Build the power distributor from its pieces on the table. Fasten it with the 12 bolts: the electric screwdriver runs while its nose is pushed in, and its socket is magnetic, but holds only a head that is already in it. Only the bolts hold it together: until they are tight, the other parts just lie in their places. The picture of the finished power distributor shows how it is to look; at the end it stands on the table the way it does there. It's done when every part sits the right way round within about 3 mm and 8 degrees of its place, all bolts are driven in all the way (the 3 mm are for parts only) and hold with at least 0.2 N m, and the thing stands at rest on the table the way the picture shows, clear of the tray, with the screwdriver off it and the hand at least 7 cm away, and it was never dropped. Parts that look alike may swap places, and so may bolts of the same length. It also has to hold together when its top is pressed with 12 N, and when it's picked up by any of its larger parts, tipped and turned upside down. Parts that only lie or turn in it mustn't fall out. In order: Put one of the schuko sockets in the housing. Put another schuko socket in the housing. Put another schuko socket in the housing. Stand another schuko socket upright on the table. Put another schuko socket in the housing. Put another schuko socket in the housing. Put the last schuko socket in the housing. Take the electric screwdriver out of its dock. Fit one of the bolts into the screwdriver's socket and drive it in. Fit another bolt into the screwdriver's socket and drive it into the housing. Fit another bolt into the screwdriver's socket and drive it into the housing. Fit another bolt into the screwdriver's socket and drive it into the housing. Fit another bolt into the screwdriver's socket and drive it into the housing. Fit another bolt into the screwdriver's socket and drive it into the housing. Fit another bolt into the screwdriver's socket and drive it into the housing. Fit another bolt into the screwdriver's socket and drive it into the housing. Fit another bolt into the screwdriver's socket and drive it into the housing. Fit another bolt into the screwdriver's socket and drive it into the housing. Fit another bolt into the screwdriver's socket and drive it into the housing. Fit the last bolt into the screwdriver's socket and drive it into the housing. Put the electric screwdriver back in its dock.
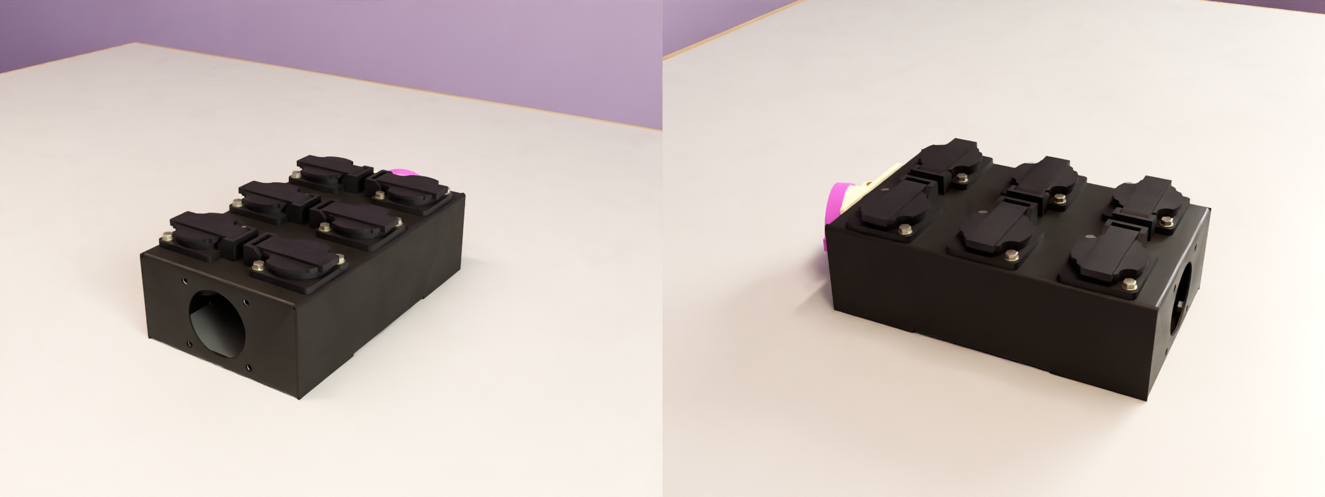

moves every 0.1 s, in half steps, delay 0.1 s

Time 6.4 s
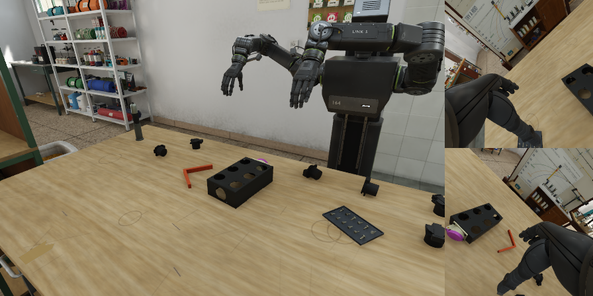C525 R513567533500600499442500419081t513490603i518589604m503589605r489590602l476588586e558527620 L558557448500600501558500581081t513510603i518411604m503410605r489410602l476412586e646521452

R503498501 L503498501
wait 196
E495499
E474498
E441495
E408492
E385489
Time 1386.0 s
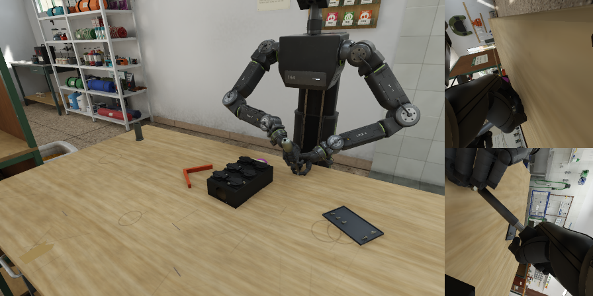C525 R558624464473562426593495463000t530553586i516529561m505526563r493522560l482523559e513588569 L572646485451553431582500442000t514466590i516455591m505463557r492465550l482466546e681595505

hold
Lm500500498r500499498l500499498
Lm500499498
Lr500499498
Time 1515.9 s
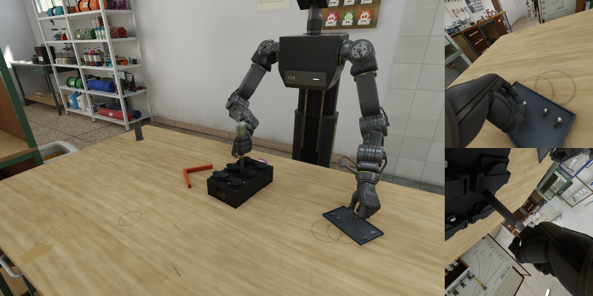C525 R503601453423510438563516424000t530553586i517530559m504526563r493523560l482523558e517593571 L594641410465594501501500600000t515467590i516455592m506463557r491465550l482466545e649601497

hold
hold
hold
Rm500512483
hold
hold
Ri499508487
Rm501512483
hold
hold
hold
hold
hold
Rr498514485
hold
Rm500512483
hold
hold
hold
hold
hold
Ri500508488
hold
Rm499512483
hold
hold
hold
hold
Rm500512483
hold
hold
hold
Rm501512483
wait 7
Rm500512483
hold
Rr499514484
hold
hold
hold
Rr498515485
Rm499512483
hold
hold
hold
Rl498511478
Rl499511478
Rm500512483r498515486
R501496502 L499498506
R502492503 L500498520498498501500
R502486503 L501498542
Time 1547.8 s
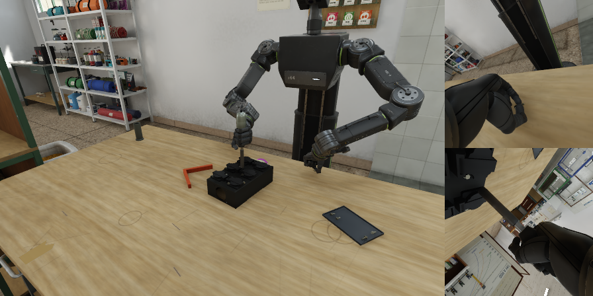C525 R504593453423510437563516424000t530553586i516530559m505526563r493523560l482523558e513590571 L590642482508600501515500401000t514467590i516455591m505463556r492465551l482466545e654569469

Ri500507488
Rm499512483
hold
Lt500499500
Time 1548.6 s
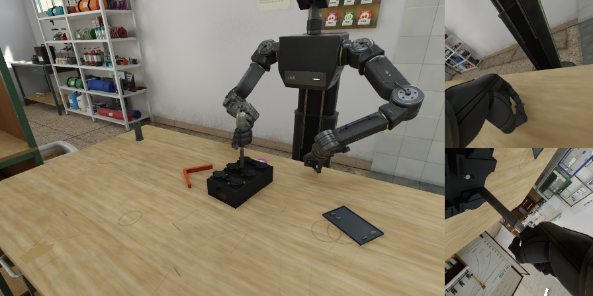C525 R504593453423510437563516424000t530553586i517530559m504526563r493522559l482523558e513590571 L590642482508600501515500401000t515467590i516455591m505463556r492465551l482466545e654569469

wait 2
Rm501512483
hold
R508496504502498496500 L497498502499496506500
R521496504504494492500 L492498503497490512500
R535494507506490488500 L488498504495482524500
R544494509506488485500r499515485 L484498505491474534500
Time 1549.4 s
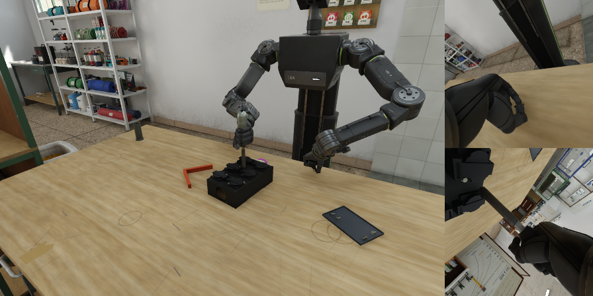C525 R507593453425515435567515427000t530553586i517530559m505526563r493522559l482523558e512589571 L588642482499600500521500402000t515467590i516455591m505463556r492465551l482466545e657569469

R556494511508486481500 L480500507487468542500
R565494514512482479500 L479500508485464546500t500498499
R572494514513480478500 L479500508481464549500
R575496514514478475500 L476500508480464547500
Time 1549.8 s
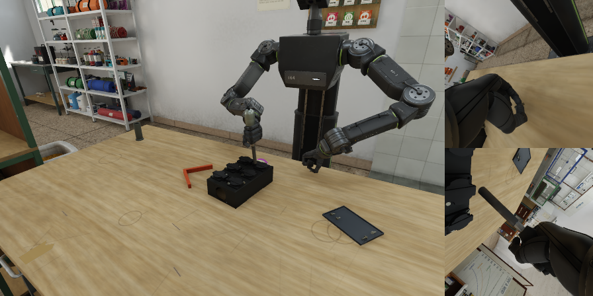C525 R517592454433525430574511433000t530553586i517530559m505526563r493522559l482523558e510587571 L584642483478597490538499408000t515467590i516455591m505463556r492465551l482466545e668570472

R577496513515478474500m500512482r498515486 L477500509476464545500
R577494513517478475500 L474502509473462545500
R577498513517478475500 L476502511471462544500
R574502512518478477500m499512483 L472500513471464544500
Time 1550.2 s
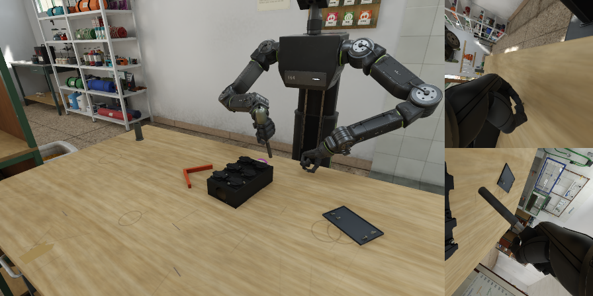C525 R532593456448541425583505445000t530553586i517530559m505526563r493522559l482523558e508584569 L579643482458584466560498420000t515467590i516455591m505463556r492465551l482466545e676571477

R568508512516480478500 L470500517471466544500
R566510511517480480500 L468500517468466541500t500499500
R558522511516482481500 L471502514466464538500
R550540510514486485500 L477504509465464533500
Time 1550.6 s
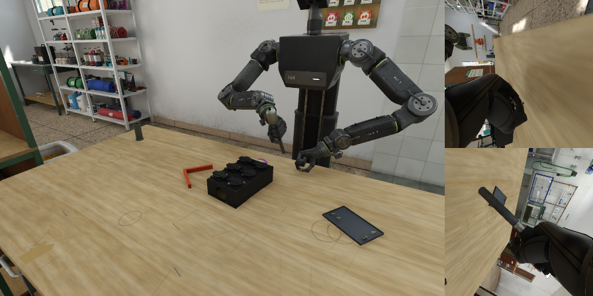C525 R543596457462553425589500455000t530553586i517530559m504526563r493522559l482523558e508581567 L573642484448565444574501433000t515466589i516455591m505463556r492465551l482466545e681585492

R540554507510488487500 L488512507471470524500i500502500
R538560507510490490500 L496520505481480514500
R533560508508490491500 L502524506489488506500t500499500
R532558509508492494500 L504518505
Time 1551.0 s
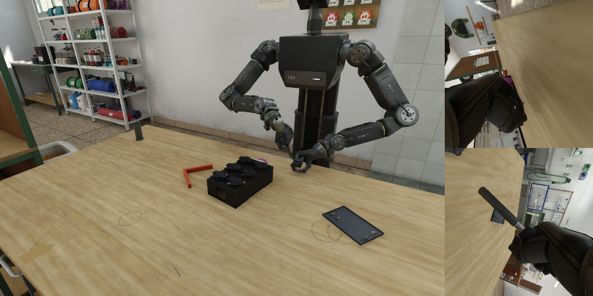C525 R549606458468559425591498459000t530553586i517530559m504526563r493522559l482523558e510583566 L572644484450555433581501441000t515466590i516456591m505463556r492465551l482466545e682597510

R528554511505494494500m500512482 L504512505t500498499
R525550514505496494500 L504506505i500502499
R524544515 L502504503498500501500
R522538519503498498500
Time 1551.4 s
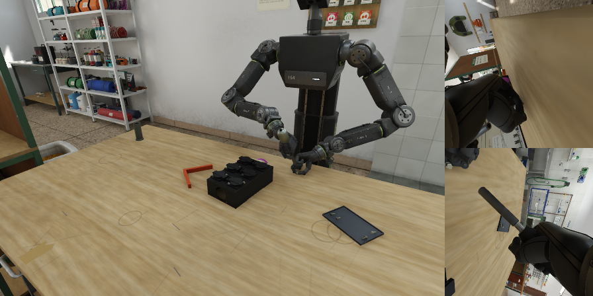C525 R554616460473562426592496462000t530553586i517530559m504526563r493522559l482523558e512586567 L572646485451554432581501442000t514465590i516456591m505463556r492465551l482466545e682598513

R520532520
R517528520m501512483
R516526518
R518524517r497515486
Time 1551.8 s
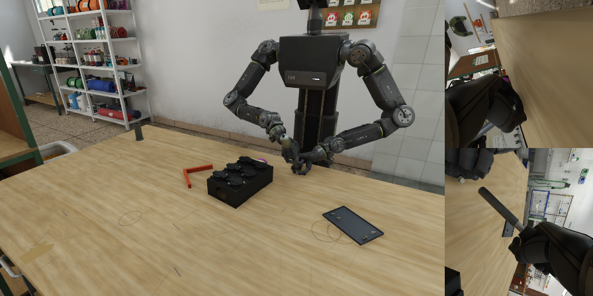C525 R556621462473562426593496462000t530553586i517530559m505526563r493522559l482523558e514589569 L572646485450554432581501442000t514465590i516456591m505463556r492465551l482466545e682598513

R515520516
hold
Ri499508488r498515486
hold
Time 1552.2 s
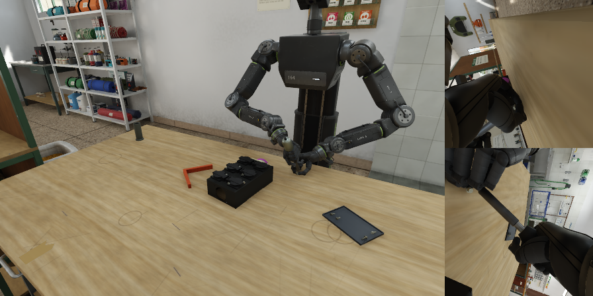C525 R558623464473562426593496462000t530553586i517530559m505526563r492522559l482523558e516591571 L572646485450554432581501442000t514465590i516456591m505463556r492465551l482466545e682598513

Rm500512482
hold
hold
hold
hold
Rr499515486
Rm499512483
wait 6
Rm500512482r498515486 Lt501499500
hold
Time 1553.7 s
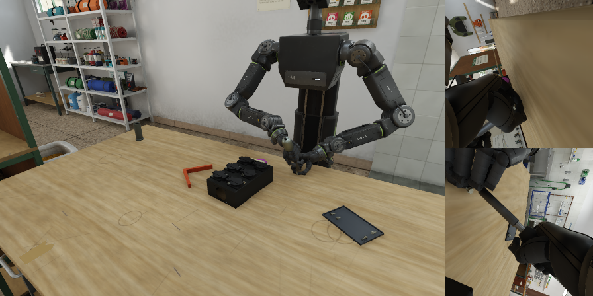C525 R558623464473562426593496462000t530553586i516530559m504526563r493523559l482523558e516591571 L572646485450554432581501442000t514465590i516456591m505463556r492465551l482466545e682598513

hold
Rm501512483 Lt500498499
hold
hold
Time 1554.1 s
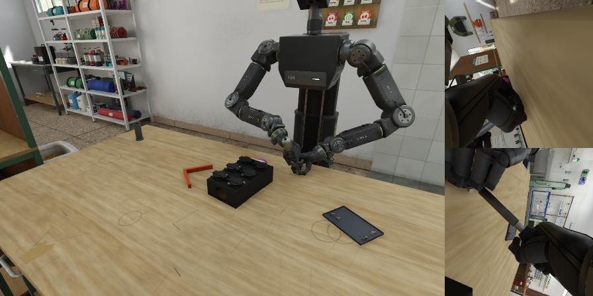C525 R558623464473562426593496462000t530553586i516530559m505526563r493522559l482523558e516591571 L572646485450554432581501442000t515465590i516457591m505463556r492465551l482466545e682598513

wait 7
Rm500512482
hold
hold
hold
Ri500507488
Rm499512483
hold
hold
hold
hold
hold
Rm500512482 Lt501497498i501503498
Lt501495497i501505497m500500499r500500498l500500499
Lm500500498
Ll500499498
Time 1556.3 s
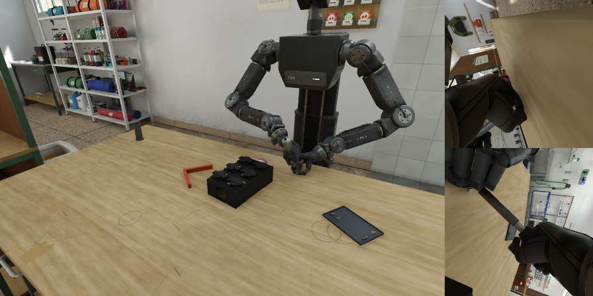C525 R558623464473562426593496462000t530553586i517530559m504526563r493522559l482523558e516591571 L572646485450554432581501442000t515465590i516457590m505463555r492465549l482466545e682598513

Lm500500498r500499498
Rm501512483
Lm500499499l500500499
hold
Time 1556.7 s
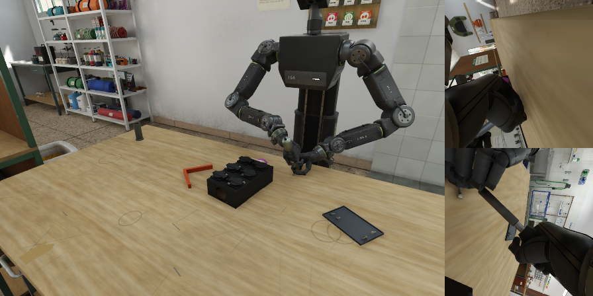C525 R558623464473562426593496462000t530553586i517530559m505526563r493522559l482523558e516591571 L572646485450554432581501442000t515465590i516457590m505463553r492464548l482465543e681598513

hold
hold
hold
hold
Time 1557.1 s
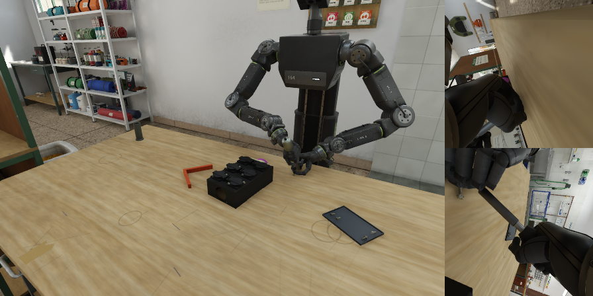C525 R558623464473562426593496462000t530553586i517530559m505526563r492522559l482523558e516591571 L572646485450554432581501442000t515465590i516457590m505462553r492464547l482465543e681598513

hold
Rm500512482r497515486
Lm500500499
R497492500
R494482495
R494480495m499512483
R498486501r498515486
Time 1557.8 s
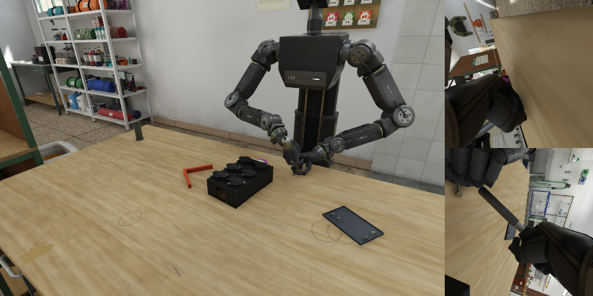C525 R557621463473562427593496462000t530553586i517530559m504526563r492522559l482523558e515590570 L572646485450554432581501442000t515465590i516457590m505462552r492464547l482465543e681598513

R503494508
R503498508i499508488
Rr499515486
Rl499511478
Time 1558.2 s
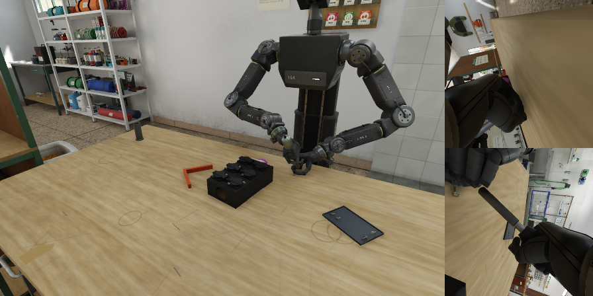C525 R557621464473562426593496462000t530553586i516530559m504526563r493522559l482523558e515590570 L572646485450554432581501442000t515465590i516457590m505462552r492464547l482465543e682598513

hold
Rm500512482
hold
hold
Rm501512483
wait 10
Rm500512482
hold
hold
hold
hold
hold
Ri500507488m499512483
Rr498515487
hold
hold
hold
hold
Rm500512482r498515486
hold
hold
hold
Rm501512482
hold
Rr498514485
hold
hold
hold
hold
R498492501
R492476493m500512483
R481456484498502501500
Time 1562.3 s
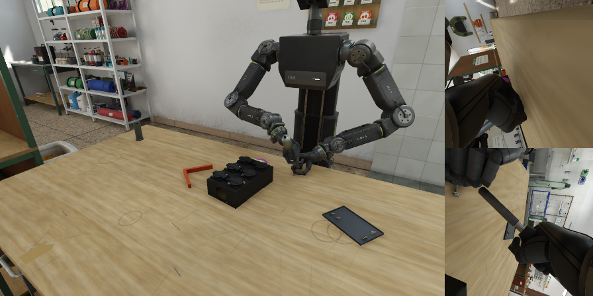C525 R557621464473562426593496462000t530553586i517530559m505526563r493522559l482523558e515590570 L572646485450554432581501442000t515465590i516457590m505462552r492464547l482465543e681598513

R458434481490512510500
R439422485479522523500
R424416494469534535500
R415416503463544545500
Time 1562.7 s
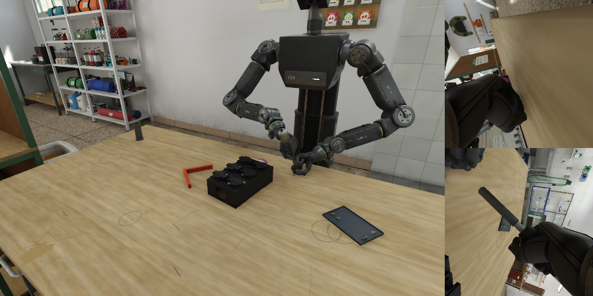C525 R550611460463555425590500456000t530553586i517530559m505526563r493522559l482523558e514590570 L572646485450554432581501442000t515465590i516457590m505462552r492464547l482465543e682598513

R412416508461550551500m499512482
R414422509465550553500
R426436508471542549500
R442454506480532537500
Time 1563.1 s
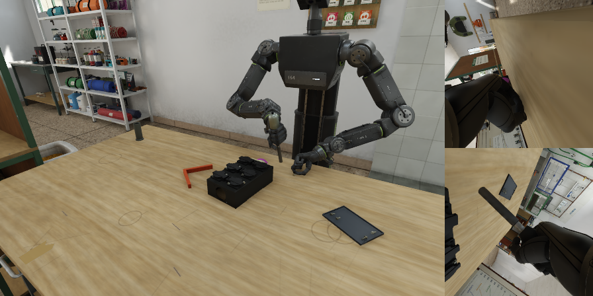C525 R533595461430521432571513431000t530553586i517530559m504526563r493522559l482523558e520596574 L572646485450554432581501442000t515465590i516457590m505462552r492464547l482465543e682598513

R466472505488520524500r499515486
hold
hold
Rm500512483
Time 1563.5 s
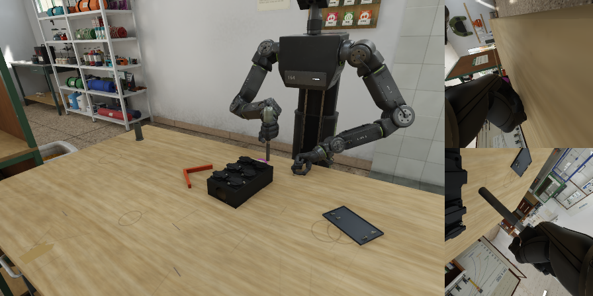C525 R528592462423510437564516425000t530553586i517530559m504526563r493522559l482523558e522597574 L572646485450554432581501442000t515465590i516457590m505462552r492464547l482465543e681598513

R500498503i499508488l500512478
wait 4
Rm501512483
Rr498515487l499511478
hold
hold
Rl499511478
hold
hold
hold
Rm500512482
hold
hold
Rr498515486
Rm499512483
hold
hold
Rl498511478
hold
Rl499511478
hold
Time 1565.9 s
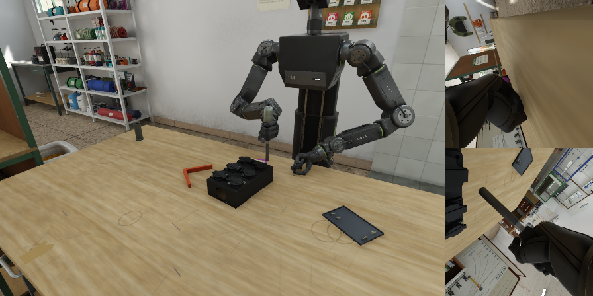C525 R528592462423510437563516424000t530553586i517530559m505526563r493523559l483523558e522597574 L572646485450554432581501442000t515465590i516457590m505462552r492464547l482465543e681598513

Rm500512482
Ri500507488
hold
Rm501512483
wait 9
Rm500512482
hold
Rl500512478
hold
Rm499512483
R496494505
R484484515
R466472528
R439464545l499511478
R418464561
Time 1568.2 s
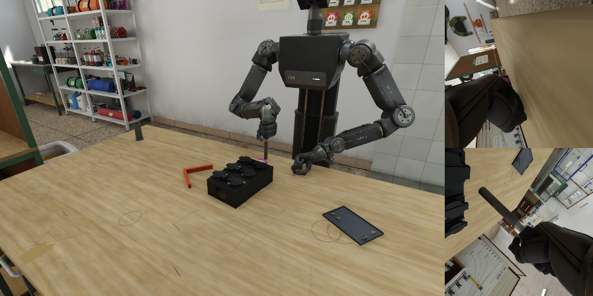C525 R525589464423510437563516424000t530553586i517530559m504526563r493523559l483523558e517596578 L572646485450554432581501442000t515465590i516457590m505462552r492464547l482465543e682598513

R401474571
R393484577m500512482
R390492580
R390496580l499511478
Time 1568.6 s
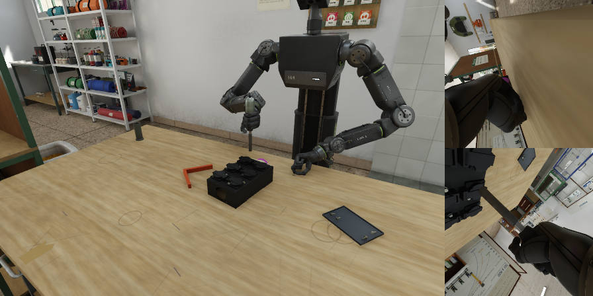C525 R506585477423510437564516425000t530553586i517530559m504526563r493523559l483523558e506589592 L572646485450554432581501442000t515465590i516457590m505462552r492464547l482465543e681598513

R394512576502502499500
R404524569m501512483
R425534556
R447530542
